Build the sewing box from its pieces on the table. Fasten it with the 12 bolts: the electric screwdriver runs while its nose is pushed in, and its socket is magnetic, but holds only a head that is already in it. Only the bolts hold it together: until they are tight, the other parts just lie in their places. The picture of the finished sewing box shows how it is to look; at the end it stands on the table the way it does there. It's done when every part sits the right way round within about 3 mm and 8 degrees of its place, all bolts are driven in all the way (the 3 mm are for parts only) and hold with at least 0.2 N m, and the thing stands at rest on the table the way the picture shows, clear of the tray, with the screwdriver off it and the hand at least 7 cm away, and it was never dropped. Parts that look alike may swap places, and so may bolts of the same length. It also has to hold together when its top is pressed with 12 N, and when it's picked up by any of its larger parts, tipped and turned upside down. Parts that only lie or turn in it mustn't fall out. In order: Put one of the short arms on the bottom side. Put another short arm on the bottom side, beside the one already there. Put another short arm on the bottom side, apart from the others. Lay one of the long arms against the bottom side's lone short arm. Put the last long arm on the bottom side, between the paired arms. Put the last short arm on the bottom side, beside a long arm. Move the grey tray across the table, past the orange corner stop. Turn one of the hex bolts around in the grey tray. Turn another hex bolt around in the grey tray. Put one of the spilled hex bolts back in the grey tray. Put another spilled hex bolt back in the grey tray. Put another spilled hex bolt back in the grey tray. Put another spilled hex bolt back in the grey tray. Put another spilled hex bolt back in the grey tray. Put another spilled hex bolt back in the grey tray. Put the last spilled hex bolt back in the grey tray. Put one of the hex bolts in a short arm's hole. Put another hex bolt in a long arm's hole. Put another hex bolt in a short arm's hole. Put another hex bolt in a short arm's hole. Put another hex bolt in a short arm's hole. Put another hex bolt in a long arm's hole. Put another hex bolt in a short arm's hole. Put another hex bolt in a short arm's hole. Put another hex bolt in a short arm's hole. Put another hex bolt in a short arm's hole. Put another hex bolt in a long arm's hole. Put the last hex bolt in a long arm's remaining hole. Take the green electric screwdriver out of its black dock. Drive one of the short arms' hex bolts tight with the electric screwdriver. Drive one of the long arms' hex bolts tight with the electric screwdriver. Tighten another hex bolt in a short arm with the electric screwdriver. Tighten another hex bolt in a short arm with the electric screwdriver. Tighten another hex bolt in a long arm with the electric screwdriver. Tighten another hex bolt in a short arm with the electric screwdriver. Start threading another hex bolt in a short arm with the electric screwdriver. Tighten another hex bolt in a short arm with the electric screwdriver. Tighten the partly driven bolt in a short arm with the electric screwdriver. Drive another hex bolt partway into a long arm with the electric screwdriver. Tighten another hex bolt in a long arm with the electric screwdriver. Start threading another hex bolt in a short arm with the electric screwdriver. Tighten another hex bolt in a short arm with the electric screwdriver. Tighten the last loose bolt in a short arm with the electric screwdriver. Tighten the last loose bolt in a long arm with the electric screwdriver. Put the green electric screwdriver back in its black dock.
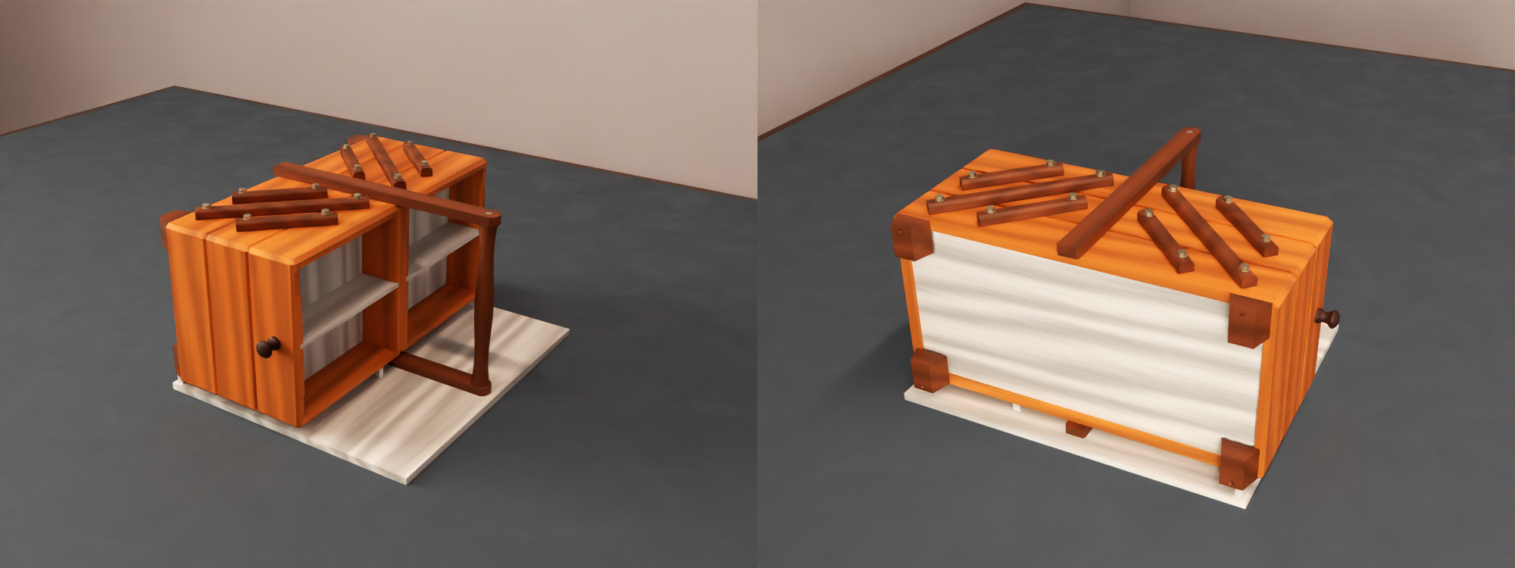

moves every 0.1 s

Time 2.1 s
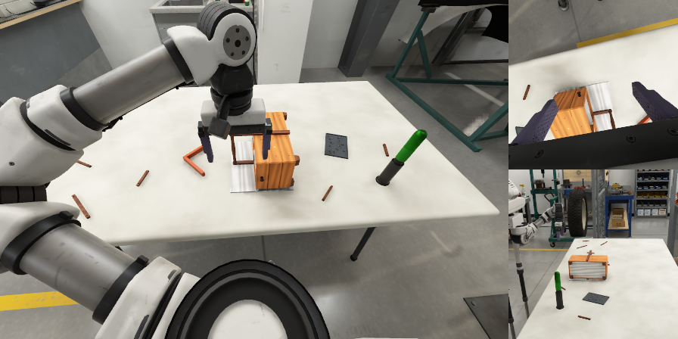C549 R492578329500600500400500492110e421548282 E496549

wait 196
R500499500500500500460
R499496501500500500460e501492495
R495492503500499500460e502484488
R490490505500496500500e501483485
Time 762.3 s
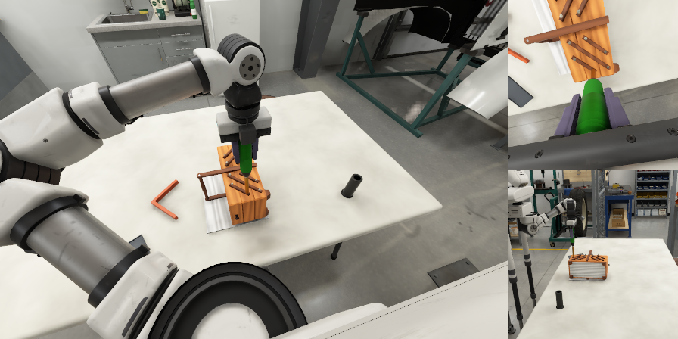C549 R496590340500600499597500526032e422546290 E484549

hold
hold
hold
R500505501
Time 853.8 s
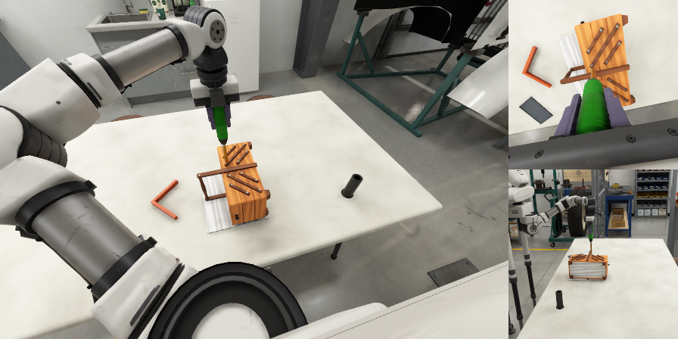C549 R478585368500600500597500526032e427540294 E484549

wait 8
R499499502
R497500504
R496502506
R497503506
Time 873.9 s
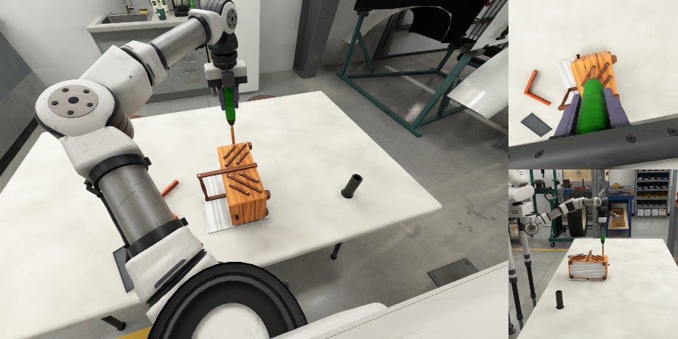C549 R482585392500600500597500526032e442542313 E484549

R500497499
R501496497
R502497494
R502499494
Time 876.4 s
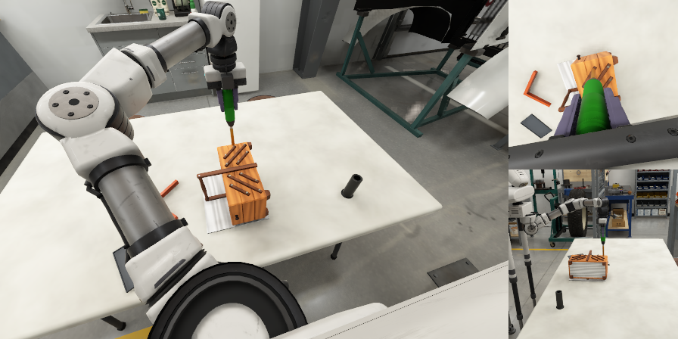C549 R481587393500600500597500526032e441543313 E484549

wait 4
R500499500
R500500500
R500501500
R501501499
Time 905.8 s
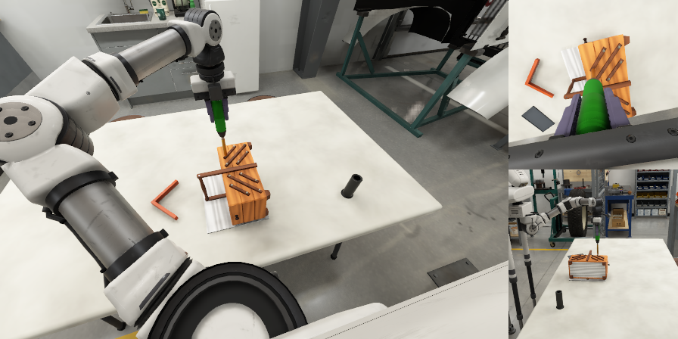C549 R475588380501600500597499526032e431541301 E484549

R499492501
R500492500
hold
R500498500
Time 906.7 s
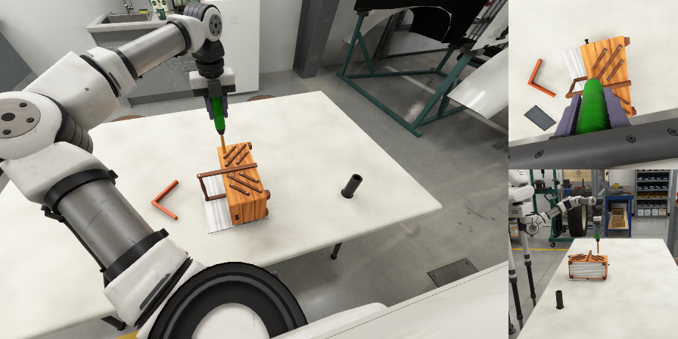C549 R474585380500600500597500526032e432540301 E484549

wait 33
R500498499
R500497499
R501496497
R502496494
R503498493
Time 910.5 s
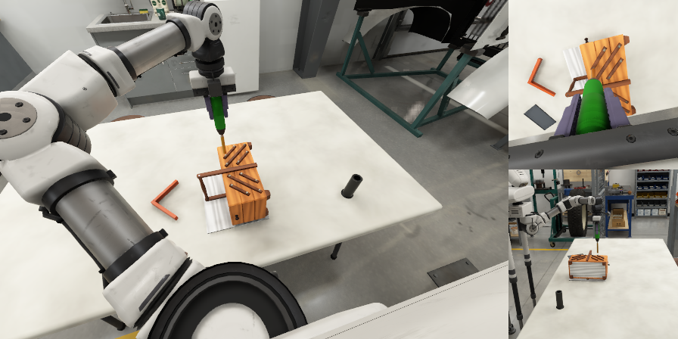C549 R475585379500600500597500526032e432540300 E484549

R502500495
R501501498
hold
hold
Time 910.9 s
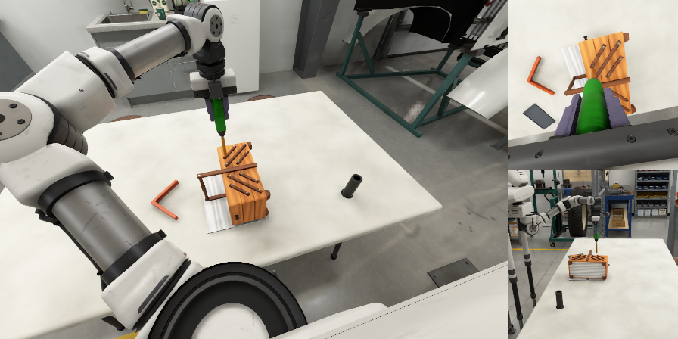C549 R475585378500600500597500526032e431540300 E484549

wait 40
R504499503
R509499510
R510501511
R506505506
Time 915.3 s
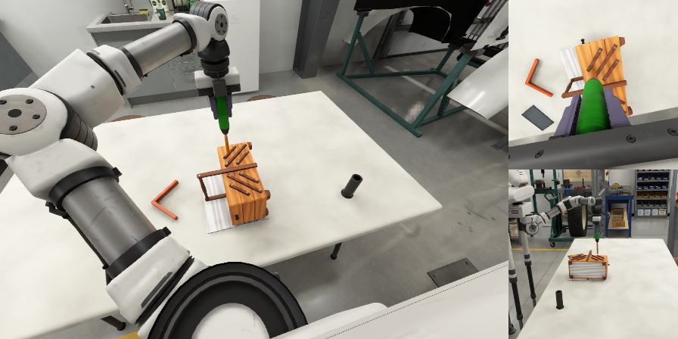C549 R478585381500600500597500526032e434540303 E484549

R501508501
R500508500
R500507500
R501507500
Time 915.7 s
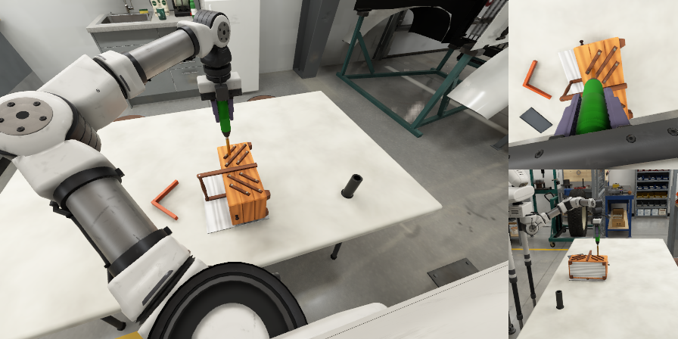C549 R478589381500600500597500526032e433541303 E484549

R500505499
R499502500
hold
R498499501
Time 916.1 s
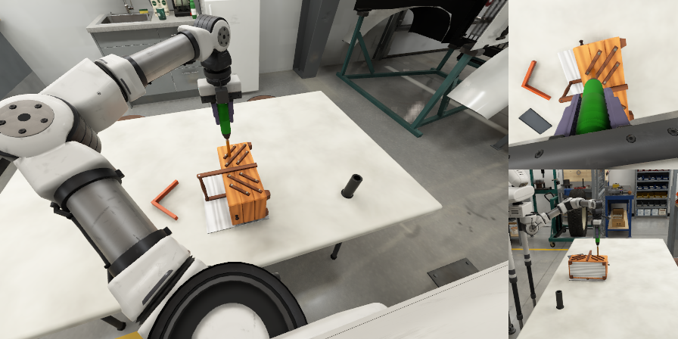C549 R478591381501600500597499526032e433542303 E484549

R499499500
R501499499
R502496499
R501491499
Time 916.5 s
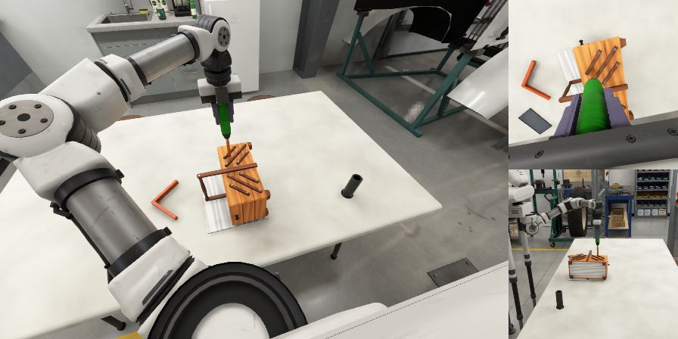C549 R478590381500600500597500526032e433542303 E484549

R500487499
R500486499
R500489500
hold
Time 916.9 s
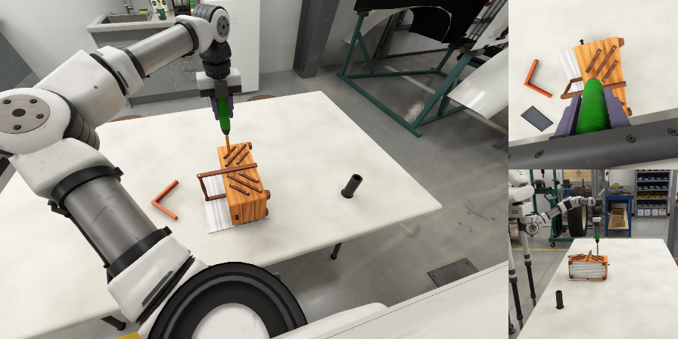C549 R478586381500600500597500526032e434540303 E484549

hold
hold
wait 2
R499498499
R498496498
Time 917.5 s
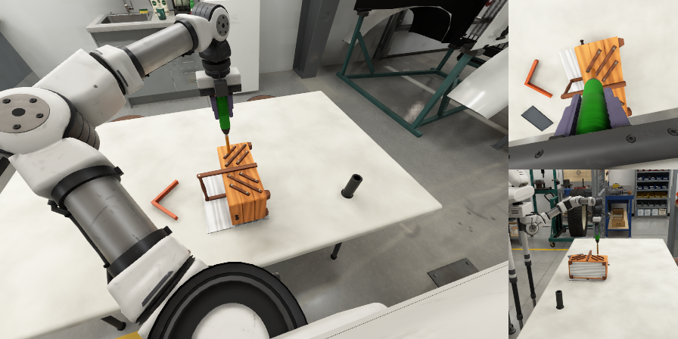C549 R478585381500600500597500526032e434540303 E484549

R496495496e497502497
R493497493
R491499492
R493500494
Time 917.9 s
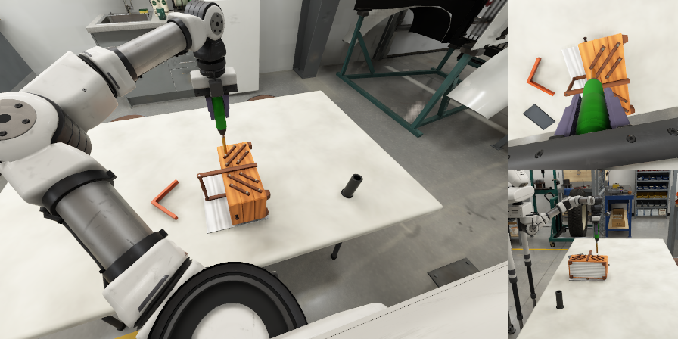C549 R476584378500600500597500526032e432540301 E484549

hold
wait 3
R500499499
hold
hold
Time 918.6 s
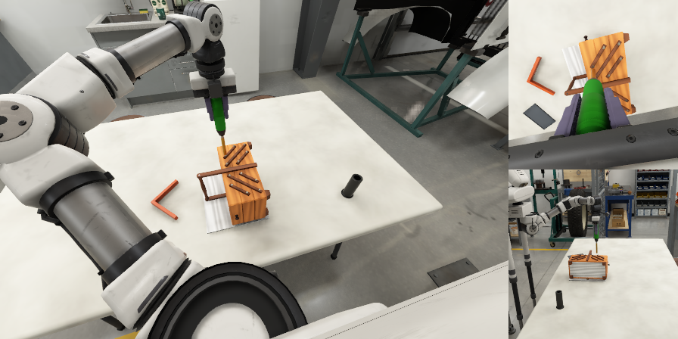C549 R475585378500600500597500526032e431540300 E484549

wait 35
R500499500
R504499504
R511499509
R512502509
R507505505
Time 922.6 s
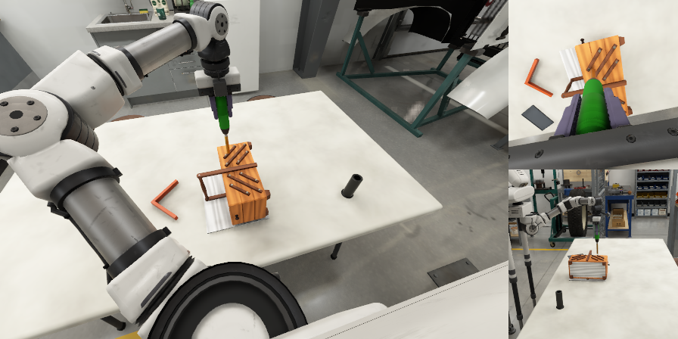C549 R478585380500600500597500526032e433540303 E484549

R501507501
R500507500
R500508500
R501508500
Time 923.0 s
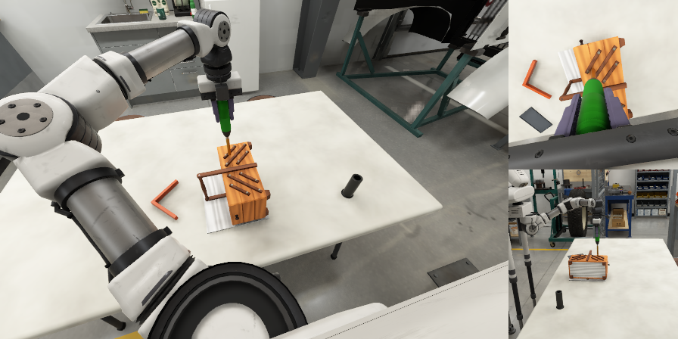C549 R479589381500600500597500526032e433542304 E484549

R500505500
R499501500
R498499501
R498499501
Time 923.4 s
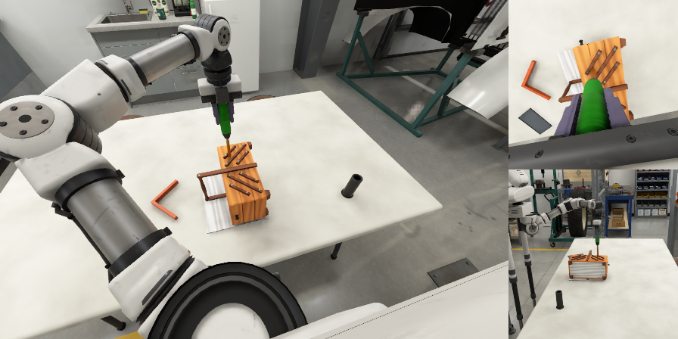C549 R478590381500600500597500526032e433543304 E484549

hold
R499499500
hold
hold
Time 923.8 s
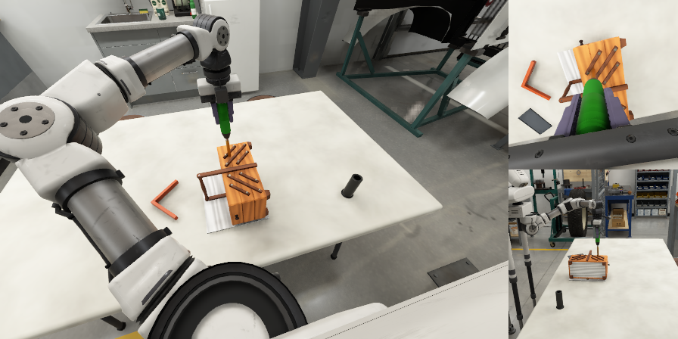C549 R478590381501600500597499526032e432543304 E484549

hold
hold
hold
hold
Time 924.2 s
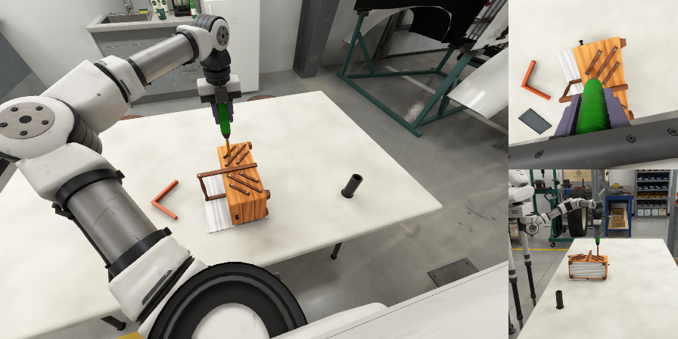C549 R478590381501600500597499526032e432543304 E484549

hold
hold
hold
hold
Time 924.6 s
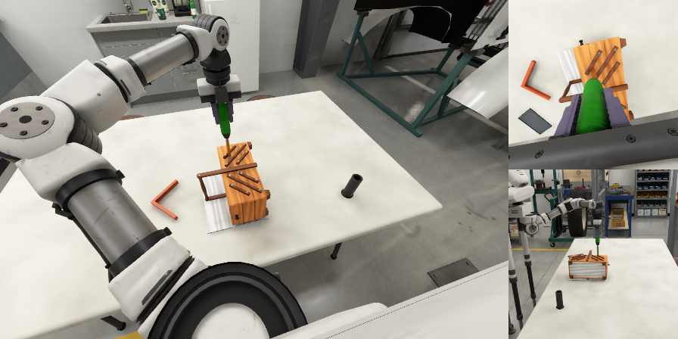C549 R478590381501600500597499526032e432543304 E484549

hold
hold
hold
hold
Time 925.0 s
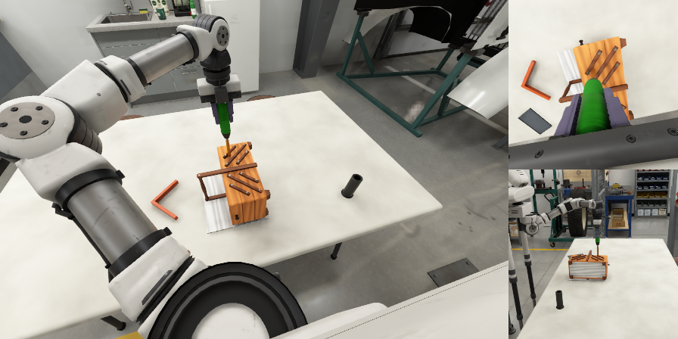C549 R478590381501600500597499526032e432543304 E484549

hold
hold
hold
hold
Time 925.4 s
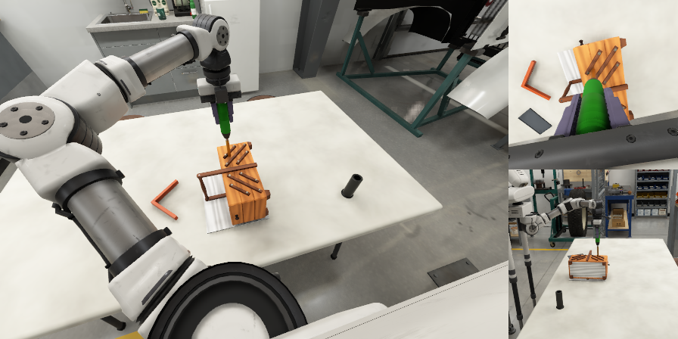C549 R478590381501600500597499526032e432543304 E484549

hold
hold
hold
hold
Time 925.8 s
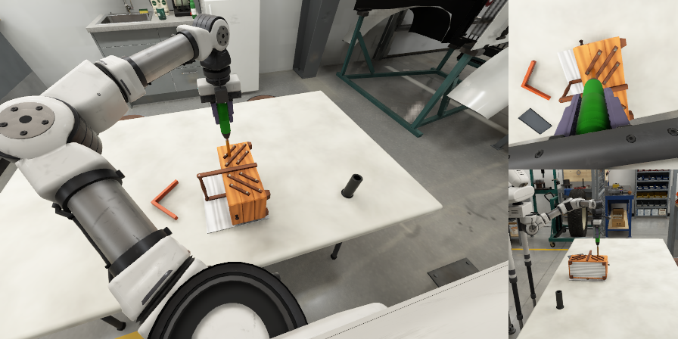C549 R478590381501600500597499526032e432543304 E484549

hold
hold
hold
hold
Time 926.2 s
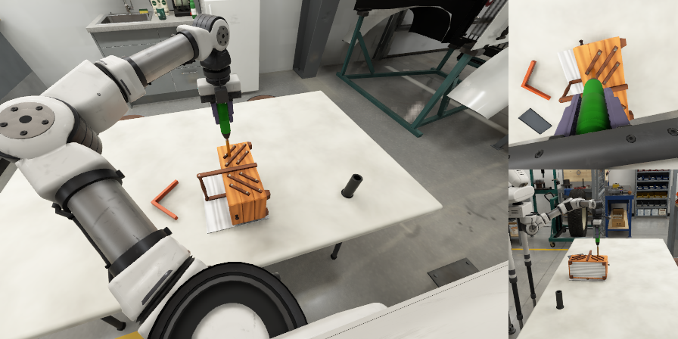C549 R478590381501600500597499526032e432543304 E484549

hold
hold
hold
hold
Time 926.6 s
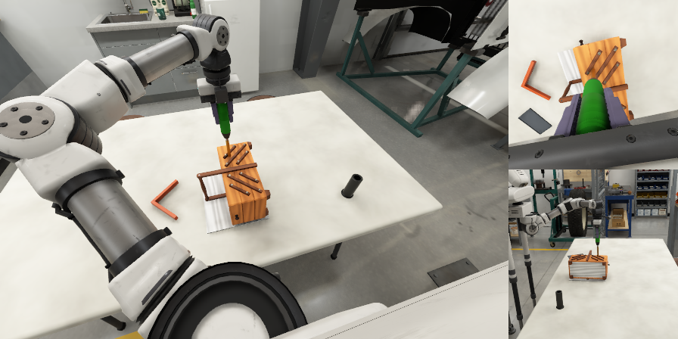C549 R478590381501600500597499526032e432543304 E484549

hold
hold
hold
hold
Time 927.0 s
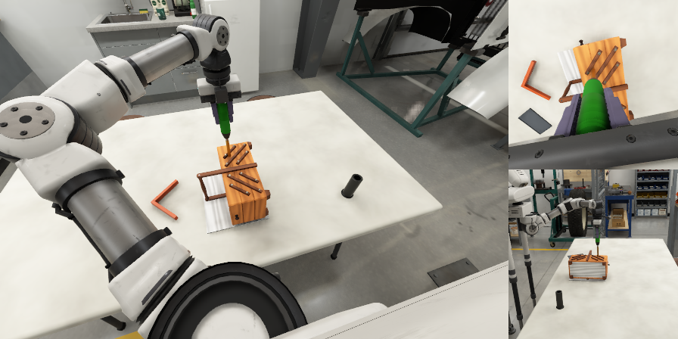C549 R478590381501600500597499526032e432543304 E484549

hold
hold
hold
hold
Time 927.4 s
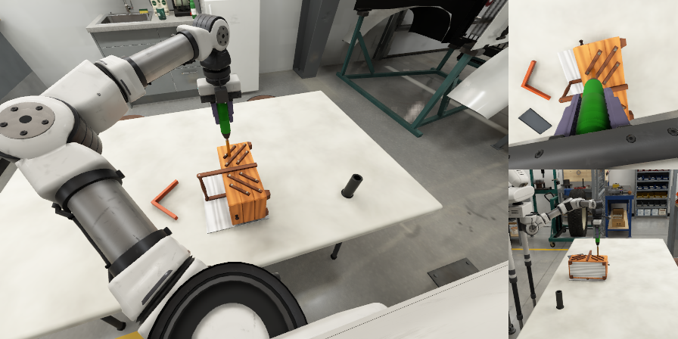C549 R478590381501600500597499526032e432543304 E484549

hold
hold
hold
hold
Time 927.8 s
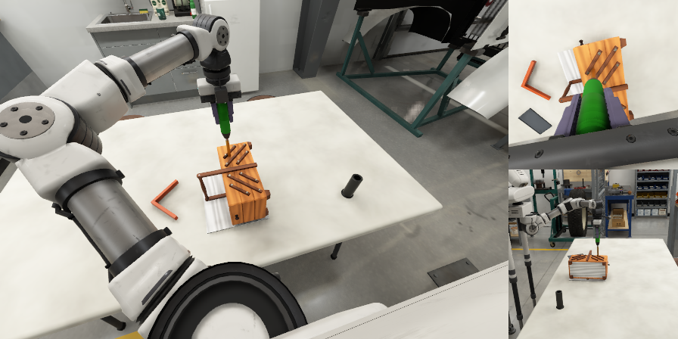C549 R478590381501600500597499526032e432543304 E484549

R499498501
hold
R499499501
hold
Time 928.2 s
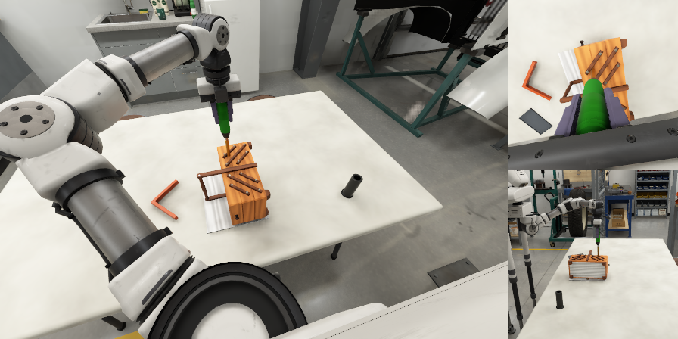C549 R478590381500600500597500526032e433543304 E484549

hold
hold
hold
hold
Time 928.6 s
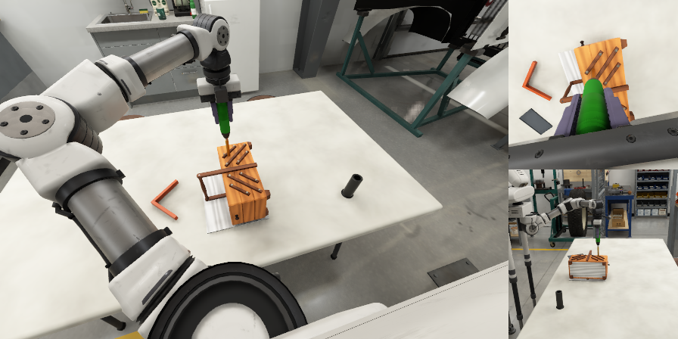C549 R478590381500600500597500526032e433543304 E484549

hold
hold
hold
hold
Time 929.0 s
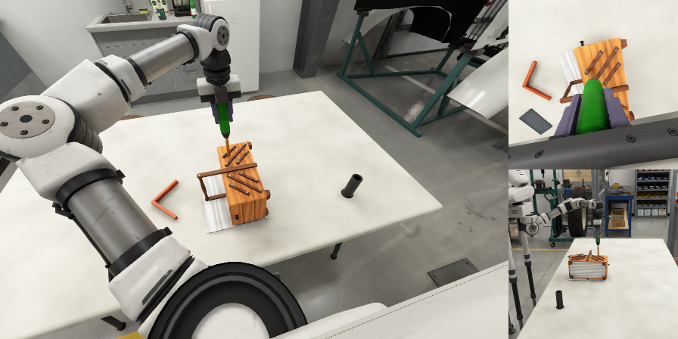C549 R478590381500600500597500526032e433543304 E484549

hold
hold
hold
hold
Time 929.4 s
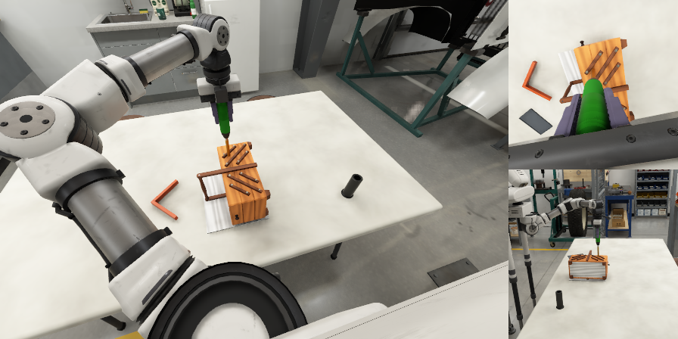C549 R478590381500600500597500526032e433543304 E484549

hold
hold
hold
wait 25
R501499499
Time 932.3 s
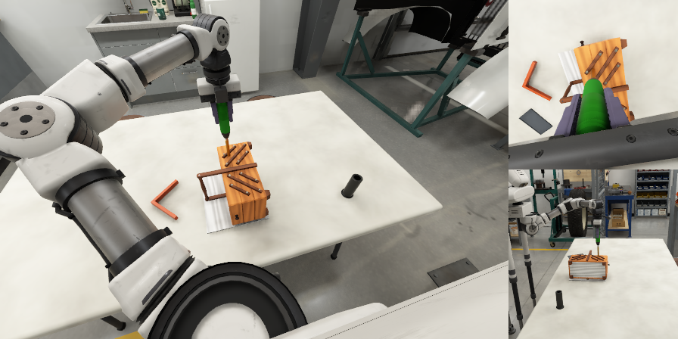C549 R478590381500600500597500526032e433543304 E484549

R502498498
R501494499
R500489499
R500487500
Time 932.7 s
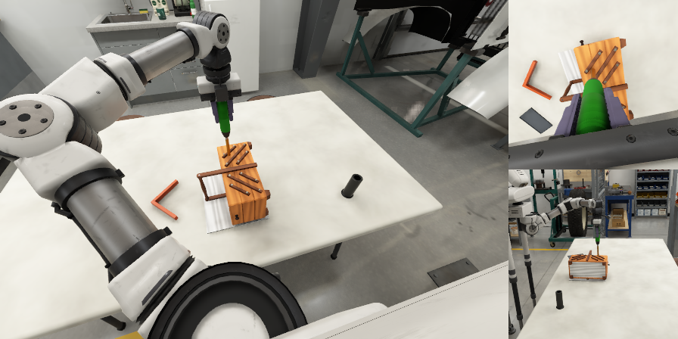C549 R478588381500600500597500526032e433542303 E484549

R500487500
R500491500
hold
hold
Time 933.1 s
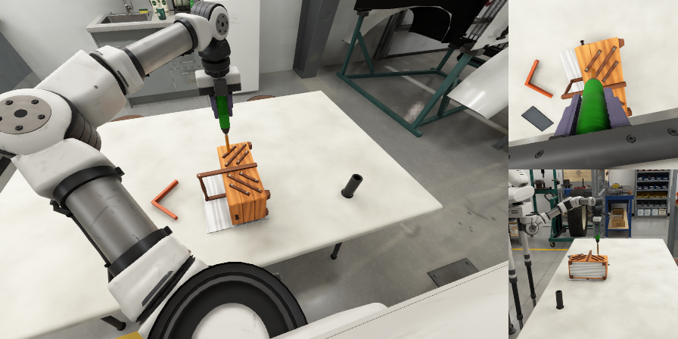C549 R478585381500600500597500526032e434540303 E484549

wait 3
R499498499
R498496498
R495496495
R491497493
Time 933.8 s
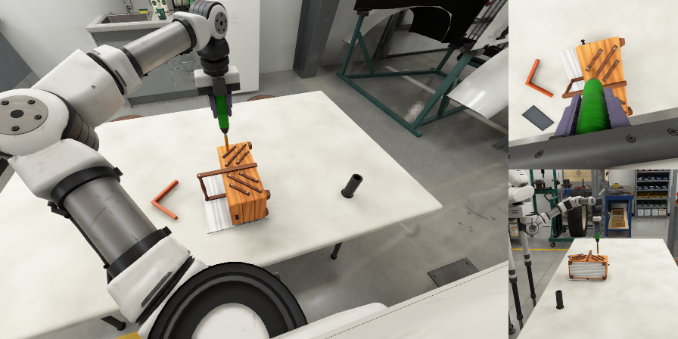C549 R477584380500600500597500526032e433540302 E484549

R491499493
R494500495
R497501497
hold
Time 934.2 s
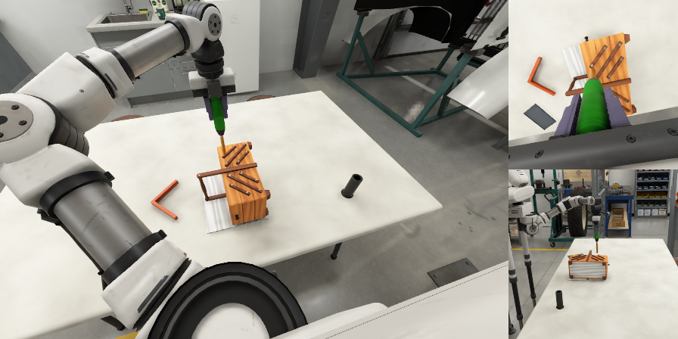C549 R474585378500600500597500526032e431540300 E484549

hold
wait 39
R499499501
R495499503
R491500506
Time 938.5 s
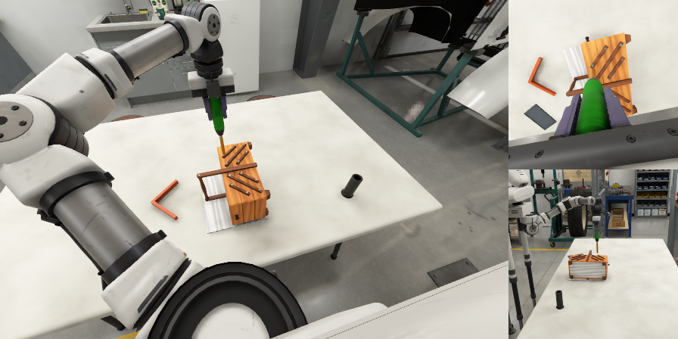C549 R474585378500600500597500526032e431541300 E484549

R489500508
R491501507
R495503503
R499505501
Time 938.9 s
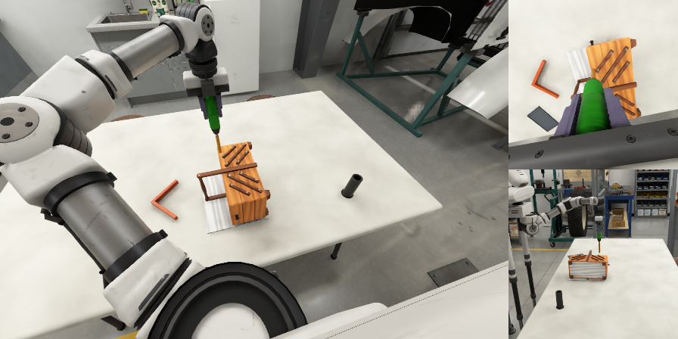C549 R470586381500600500597500526032e431542301 E484549

R500507500
R500508500
R500508500
R500506500
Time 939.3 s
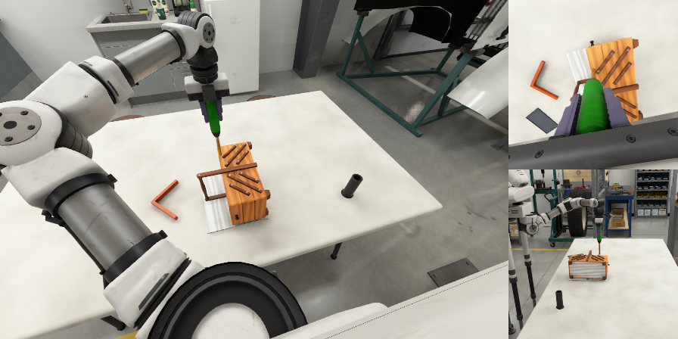C549 R470589381500600500597500526032e430543301 E484549

R501502500
R501499499
R502498498
R502499498
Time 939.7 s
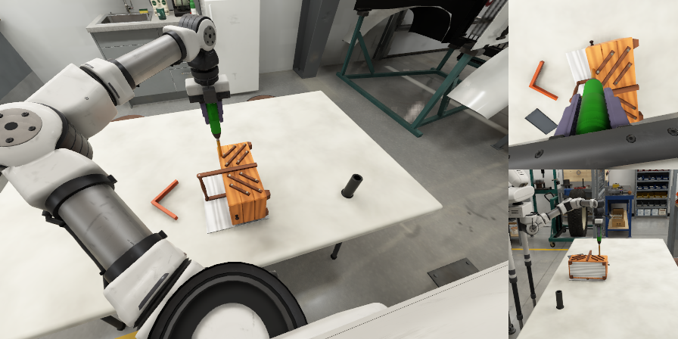C549 R470590381500600500597500526032e430543301 E484549

hold
hold
hold
R501498499
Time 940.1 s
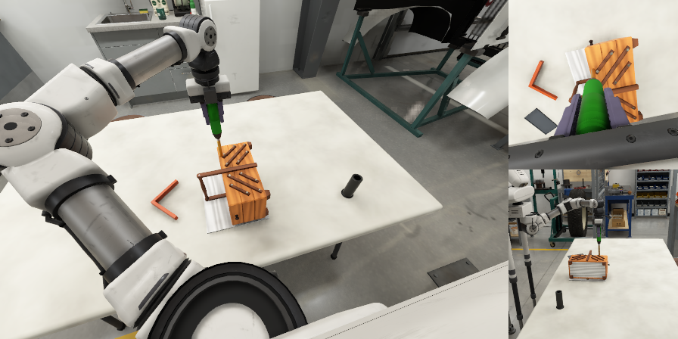C549 R471590381500600500597500526032e430543301 E484549

hold
hold
hold
R500499499
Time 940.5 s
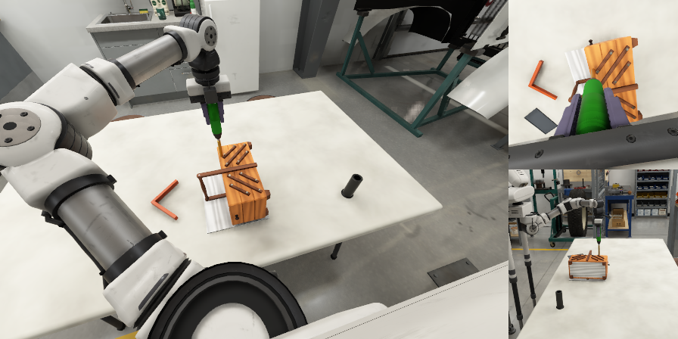C549 R471590381500600500597500526032e430543301 E484549

hold
hold
hold
hold
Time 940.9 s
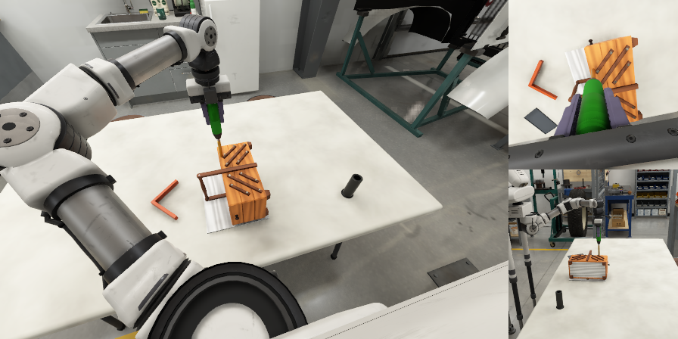C549 R471590380500600500597500526032e430543300 E484549

hold
hold
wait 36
R501499500
hold
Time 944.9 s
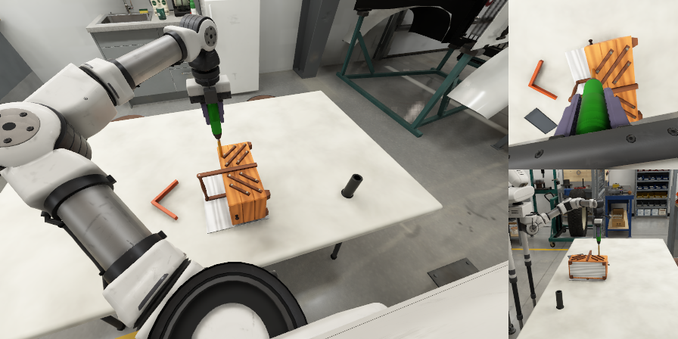C549 R471590380500600500597500526032e430543301 E484549

hold
hold
hold
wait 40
R499499500
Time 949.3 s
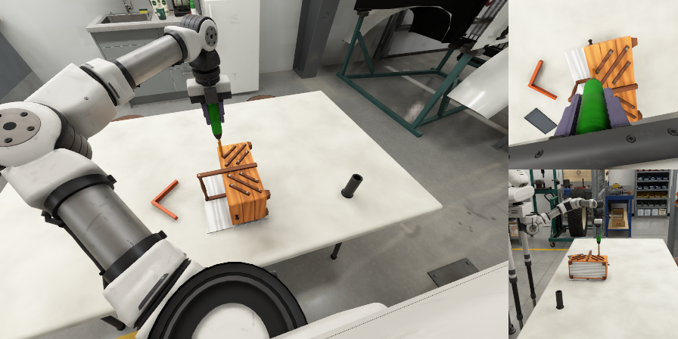C549 R471590380500600500597500526032e430543301 E484549

R498498501
R498495501
R499490501
R500487500
